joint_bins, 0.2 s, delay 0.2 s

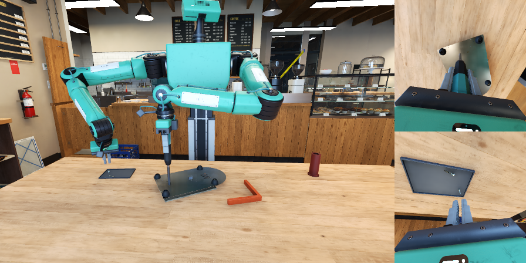R joints 66 70 -107 114 -106 85 -160, 329 -433 73, -40 -23 -89, 49 -87 1, 7. L joints 65 6 -83 98 66 -97 0, 455 -100 187, -1 0 -100, -100 -1 1, 28. Torso joints 727. Base. Camera 1146 82 431, -97 -9 -24, -9 100 -1

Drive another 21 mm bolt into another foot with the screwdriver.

125 128 127 126 127 124 129 20 128 128 128 128 128 128 128 0 128 128 128 128
